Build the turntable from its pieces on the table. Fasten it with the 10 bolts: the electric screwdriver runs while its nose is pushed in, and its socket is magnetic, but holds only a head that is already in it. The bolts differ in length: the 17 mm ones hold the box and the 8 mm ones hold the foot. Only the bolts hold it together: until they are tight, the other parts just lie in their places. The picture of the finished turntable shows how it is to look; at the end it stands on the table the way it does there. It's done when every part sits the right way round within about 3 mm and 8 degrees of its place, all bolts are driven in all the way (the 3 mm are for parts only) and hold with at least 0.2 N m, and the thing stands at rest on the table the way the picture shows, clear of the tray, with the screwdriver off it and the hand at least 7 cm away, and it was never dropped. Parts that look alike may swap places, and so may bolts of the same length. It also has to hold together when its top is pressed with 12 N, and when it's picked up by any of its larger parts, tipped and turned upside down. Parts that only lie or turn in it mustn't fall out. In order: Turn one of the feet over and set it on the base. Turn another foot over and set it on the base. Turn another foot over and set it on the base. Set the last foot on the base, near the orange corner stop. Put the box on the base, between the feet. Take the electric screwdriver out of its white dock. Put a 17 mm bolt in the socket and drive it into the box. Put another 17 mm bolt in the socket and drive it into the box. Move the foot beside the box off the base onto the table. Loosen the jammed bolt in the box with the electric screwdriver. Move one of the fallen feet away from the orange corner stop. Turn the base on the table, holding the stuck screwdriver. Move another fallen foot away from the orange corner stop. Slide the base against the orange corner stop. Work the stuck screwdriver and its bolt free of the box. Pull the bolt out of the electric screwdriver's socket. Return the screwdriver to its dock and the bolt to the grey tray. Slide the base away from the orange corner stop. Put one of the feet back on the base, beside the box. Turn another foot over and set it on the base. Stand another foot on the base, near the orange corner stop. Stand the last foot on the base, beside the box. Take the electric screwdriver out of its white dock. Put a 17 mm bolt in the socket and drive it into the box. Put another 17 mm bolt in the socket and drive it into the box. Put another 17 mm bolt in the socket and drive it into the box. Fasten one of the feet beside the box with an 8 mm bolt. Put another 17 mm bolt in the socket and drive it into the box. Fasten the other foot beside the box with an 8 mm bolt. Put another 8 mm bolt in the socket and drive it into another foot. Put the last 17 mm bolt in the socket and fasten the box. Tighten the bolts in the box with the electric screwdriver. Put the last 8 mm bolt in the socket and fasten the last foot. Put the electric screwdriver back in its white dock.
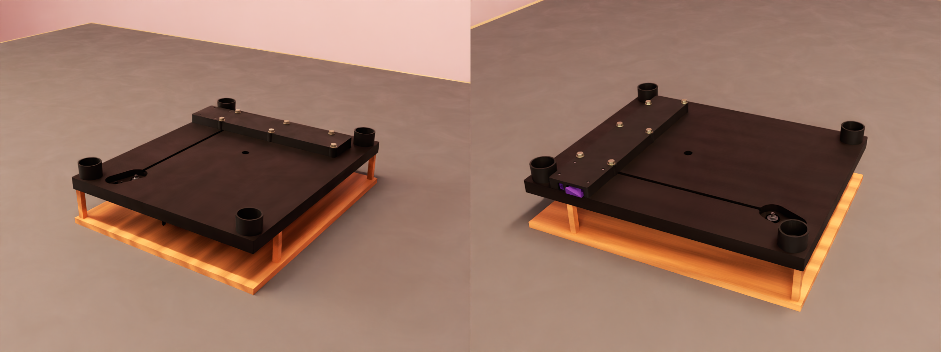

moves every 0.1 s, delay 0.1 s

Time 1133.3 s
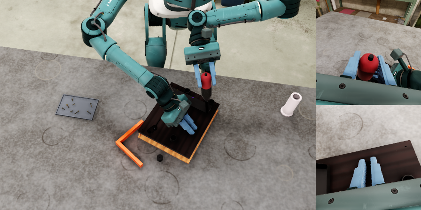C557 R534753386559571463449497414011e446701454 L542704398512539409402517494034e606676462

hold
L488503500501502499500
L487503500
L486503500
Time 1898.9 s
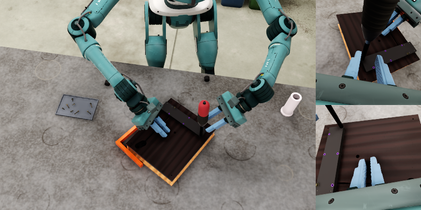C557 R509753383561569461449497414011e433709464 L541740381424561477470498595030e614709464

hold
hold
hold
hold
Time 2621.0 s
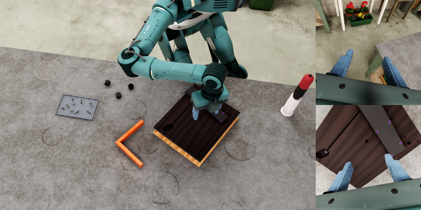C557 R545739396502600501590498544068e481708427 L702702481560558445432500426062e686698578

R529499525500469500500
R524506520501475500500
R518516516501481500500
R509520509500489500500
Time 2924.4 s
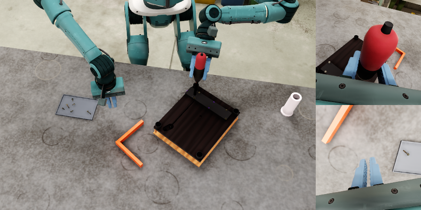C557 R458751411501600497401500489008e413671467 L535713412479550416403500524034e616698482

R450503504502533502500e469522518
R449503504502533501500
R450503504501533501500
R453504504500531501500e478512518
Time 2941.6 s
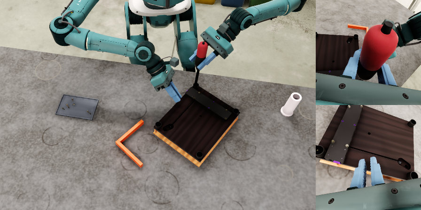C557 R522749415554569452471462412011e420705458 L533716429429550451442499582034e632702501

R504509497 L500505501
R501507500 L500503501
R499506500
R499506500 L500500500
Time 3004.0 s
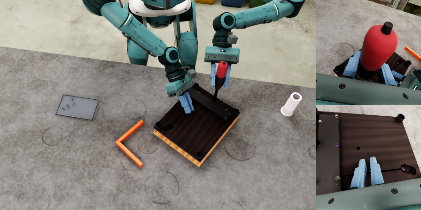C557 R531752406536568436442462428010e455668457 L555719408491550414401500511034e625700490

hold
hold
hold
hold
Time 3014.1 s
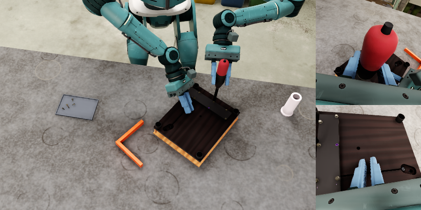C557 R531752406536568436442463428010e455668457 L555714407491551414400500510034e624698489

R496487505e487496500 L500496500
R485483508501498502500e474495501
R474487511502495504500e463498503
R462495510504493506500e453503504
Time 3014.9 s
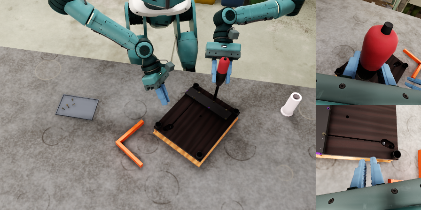C557 R503748413535580451463464415011e421671462 L555714407491551414400500510034e624697489

R448504504506488510500
R448505505507488510500
R447505505506488510500
R447504506506488510500
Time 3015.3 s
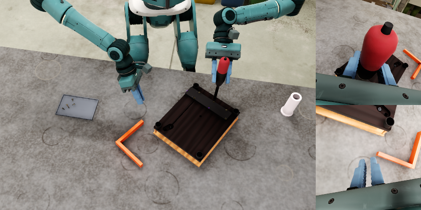C557 R480749415530589465484468407011e405675471 L555714407491550414400500510034e624697490

R447504506506489509500e473513519
R447504504506489510500
R447505503506488510500
R447504504506488510500
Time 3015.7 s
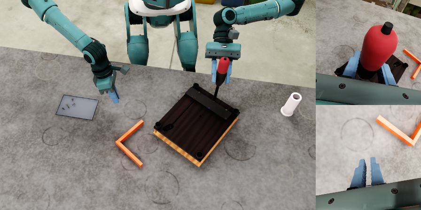C557 R457751417523595478505476403011e394679479 L555714407491550414400500510034e624697489

R447504506506488510500
R446504506506488510500
R447504505506489510500
R448504504506489510500e492510509
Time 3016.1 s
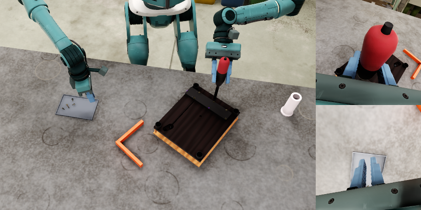C557 R433752420512599490524487404011e389682485 L555714407491550414400500510034e624697489

R451505503506489509500
R463510502505492507500
R474515501503495505500
R486520500501497503500
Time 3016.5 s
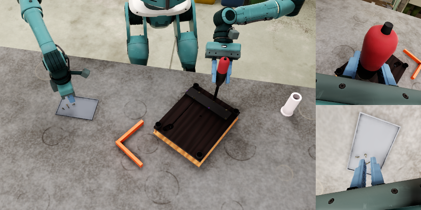C557 R416756421503600498537497407011e387686487 L555713407492550414400500510034e624697489

R495519500
R500512500500500501500
hold
hold
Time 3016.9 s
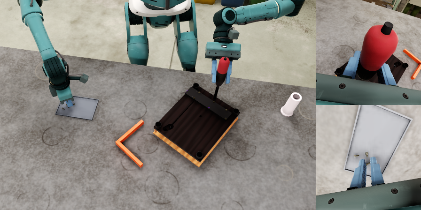C557 R415761421502600499538498408011e387688486 L555714407492550414400500510034e624697489

hold
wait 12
R502503501
R505507503
R505509504
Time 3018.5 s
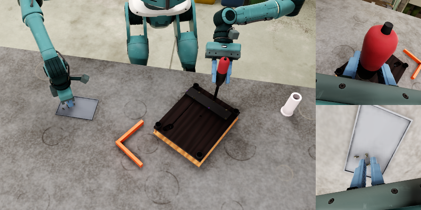C557 R416762421502600498538498407011e387688486 L555714407492550414400500510034e624697489

R503509503
R501506501
hold
R500500500
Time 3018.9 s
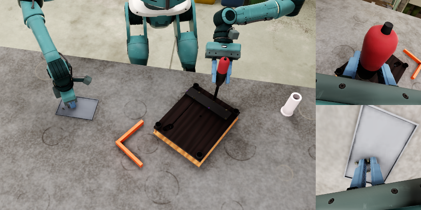C557 R417766422502600498538498408011e388689486 L555714407492550414400500510034e624697489

R500500500500500500496
hold
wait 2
R501500500
R504500499500500500497
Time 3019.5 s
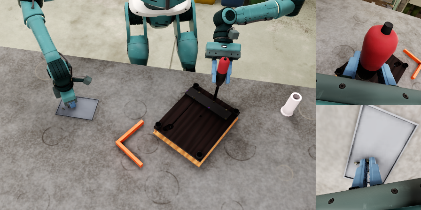C557 R417766422502600498538498408007e388689485 L555714407492550414400500510034e624697489

R507500499
R505500500
R502500500500500500505
hold
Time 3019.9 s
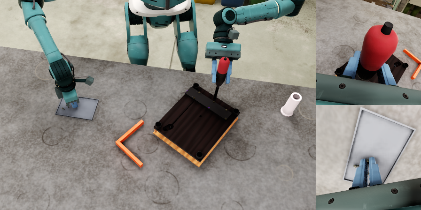C557 R419766421501600498538498408006e388689485 L555714407492550414400500510034e624697489

hold
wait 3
R500499500
R499495500
R497491499
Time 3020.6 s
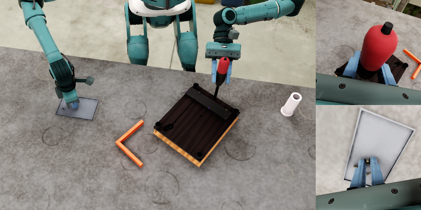C557 R419765421501600499538498407011e388688485 L555714407492550414400500510034e624697489

R495491498
R494493497
hold
hold
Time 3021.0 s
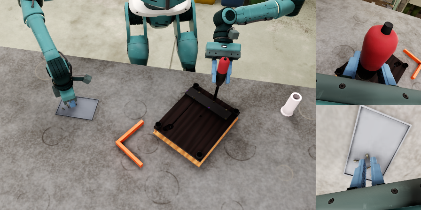C557 R417762420502600498538498407011e388688485 L555714407492550414400500510034e624697489

R500500500500500500503
hold
R500500500500500500495
hold
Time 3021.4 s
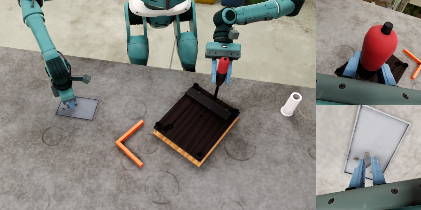C557 R417762420502600499538498407014e388688485 L555714407492550414400500510034e624697489

hold
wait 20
R500502501
R500505501
R500507501
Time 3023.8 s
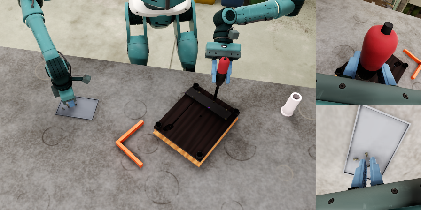C557 R417762421502600498538498407009e388688485 L555714407492550414400500510034e624697489

R500507501
R500507501
R500506501
R500503500
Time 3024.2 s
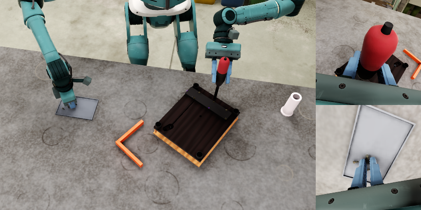C557 R417766421502600499538498407009e388689485 L555714407492550414400500510034e624697489

R500502500
hold
R500502500500500500492
hold
hold
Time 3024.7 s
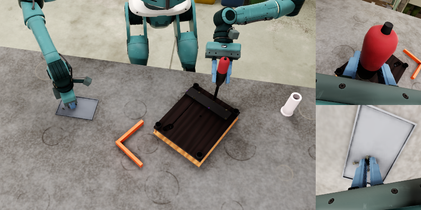C557 R417766421501600498538498407002e388689485 L555714407492550414400500510034e624697489

hold
hold
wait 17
R499499501
R500490501
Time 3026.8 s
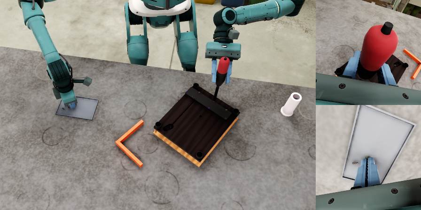C557 R417766421501600498538498407002e388689485 L555714407492550414400500510034e624697489

R503479500500500499500e499491502
R515476500500501495500
R528480499501503491500
R541486498502505487500
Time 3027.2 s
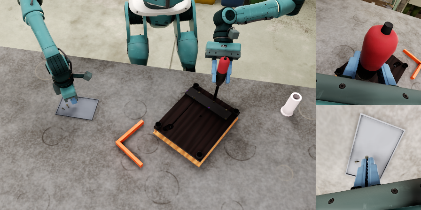C557 R424757421508600499536496407002e388686485 L554714407491551414400500510034e624696490

R552489497502506484500
R555491497502506482500e509500489
R554491498502506482500
R555490497502506482500
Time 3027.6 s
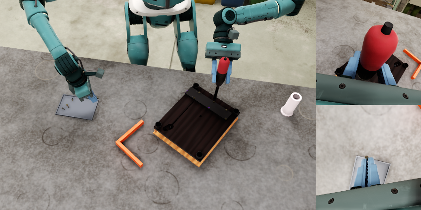C557 R447753419533594500525491404002e392686480 L555714407492551414400500510034e624697489

R555490496502506482500
R553490494502506482500
R553490493502506482500e512505487 L498498500500501500500
R553489493502506482500 L492490498500502500500
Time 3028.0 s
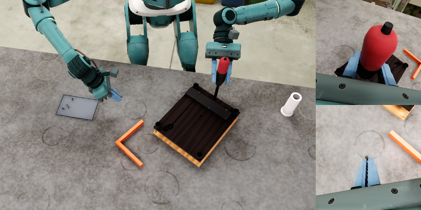C557 R471749417557582499514489402002e397689474 L554713407491551414401500510034e624697489

R554487495501507482500 L485480496500503500500
R553488496501507482500 L476468493500505500500
R553488497502506482500 L471461491500506500500e481478483
R553488496502506482500 L469460491500506500500
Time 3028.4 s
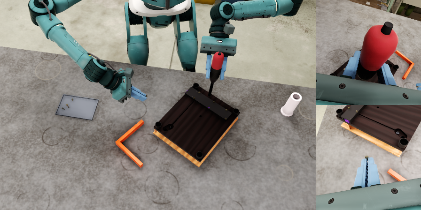C557 R494743415576565495501490400002e402694469 L545701404485551415401500517034e617690483

R553488496501507482500 L471466492500506500500
R552489495501507482500e519517487 L480483494499504500500
R553489495502506482500 L489498497499502501500
R551489494501506483500 L496507499
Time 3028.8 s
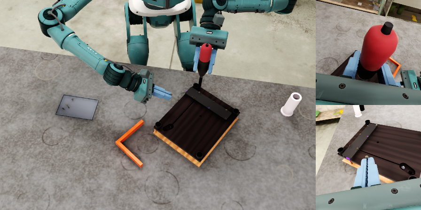C557 R518738413590542488490495401002e411701463 L535693401480551416403500523034e611686479

R547490495501506484500 L499508500
R535492495501505487500 L500506501
R523495496501503491500 L501505501
R511497498500502496500
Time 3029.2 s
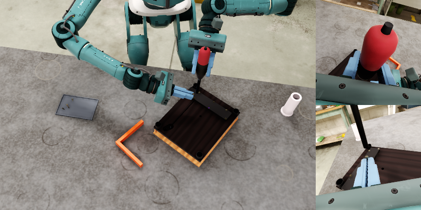C557 R533735411595526483483499401002e419710460 L535696401480550416403499523034e611687478

L500500500
hold
hold
R500500500
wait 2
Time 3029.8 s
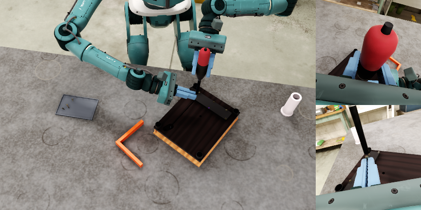C557 R535735411595524482482499402002e420711459 L535696401480550416403499523034e611688478

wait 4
L500500501
L499501501
L499502502
L499502502
hold
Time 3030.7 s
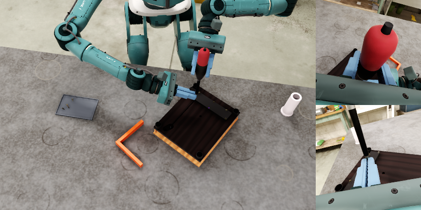C557 R535735411595524482482499402002e420711459 L535697402480550416403499523034e611688478

L501501500
L500502500
L500502501
L500501501
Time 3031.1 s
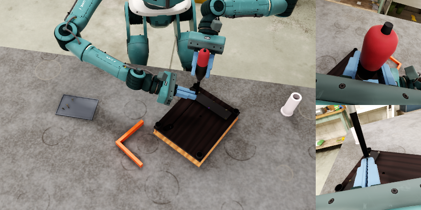C557 R535735411595524482482499402002e420711459 L535698402480550416403499523034e611688478

hold
hold
L500500500
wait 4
L500502501
L500504500
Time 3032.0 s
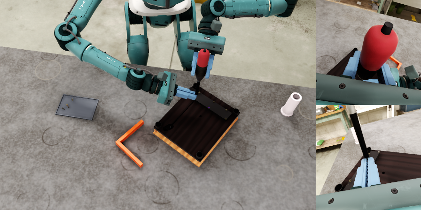C557 R535735411595525482482499402002e420711459 L535698402480550416403499523034e612689479

L500506500
L500507500
hold
L500505500
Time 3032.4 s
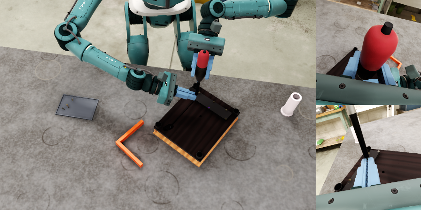C557 R534735411595525482482499402002e421711459 L535700402480550416403499523034e612690479

R501496500499500495500
R501497500498500491500 L500504500
R501497500498500488500
R502497501498499488500
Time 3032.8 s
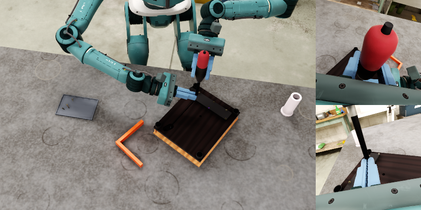C557 R535735411597515481481499402002e421720461 L535700402480550416403500523034e612690479

R502497500498500488500
R502497500498500488500
R501497500499500491500 L499501500
L500498500
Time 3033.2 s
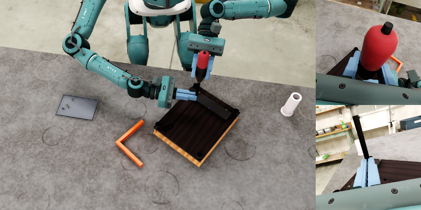C557 R535735411598500481481500402002e424732466 L535700402480550416403500523034e612690479

L500497501
hold
hold
hold
hold
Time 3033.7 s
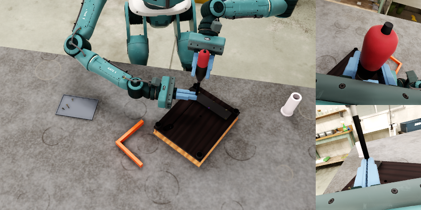C557 R536735411598499481481500402001e424732466 L535699402480550416403500523034e612689479

hold
hold
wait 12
R500499500500500499514
R500499500500500499510
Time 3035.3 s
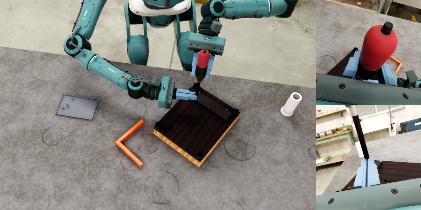C557 R535735411598499481481500402001e424732466 L535699402480550416403500523034e612689479

hold
hold
hold
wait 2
R492499502500500500500 L502494498499500500500
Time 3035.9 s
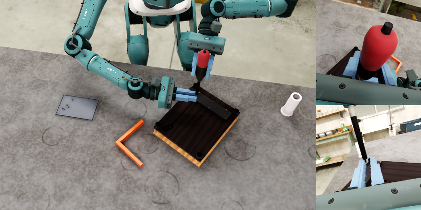C557 R535735410598499481481500402011e424733466 L535699402480551417403499523034e612689479

R482500504500500502500 L506486498
R491505502502502510500 L518489497499499500500
R513511500505504519500 L532502497500497500500
R527513497506505525500e517431469 L540513496500497500500
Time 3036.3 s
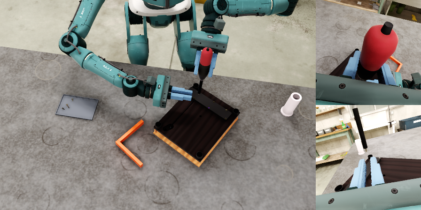C557 R533736412597510480479500402011e420721462 L540697401481551416402500522034e616689482

R530512495506506526500 L540516496499497500500
R530511495507506526500e551415477 L539516496500497500500e521508521
R531512495507507527500 L542517495500496500500
R530513495506507527500 L543518495500496500500
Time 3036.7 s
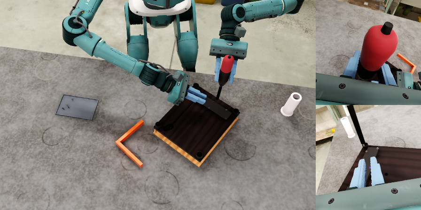C557 R547741410584548475472500404011e441687452 L558704399485551415402500517034e625694491

R526513493504506520500 L540519497500497500500
R521514495503504511500 L530515498500498499500
R516515497502502505500 L515515498
R512513498 L504514499500499500500
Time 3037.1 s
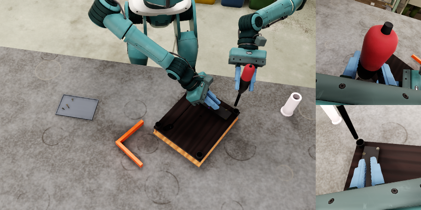C557 R558747408568569473465498406011e462679454 L574712397489551415401500513034e630698498

R506510498 L499510500
R502506499 L499506500
R501506500 L499504500
R500507501 L500505500
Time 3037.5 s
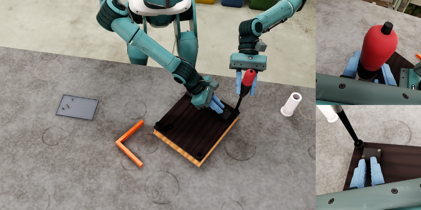C557 R560750407567569473465498406011e464682454 L574716397489551414401500513034e630700498

R499508501 L500505500
R499508501 L500505501
hold
hold
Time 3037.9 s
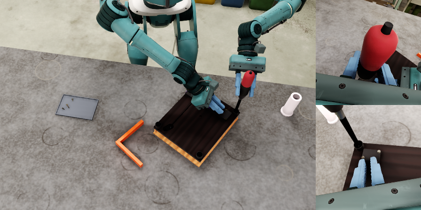C557 R560750406568568472465498407011e464682453 L574718397489551414401500513034e630700499

hold
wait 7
L501500499
L501502498
hold
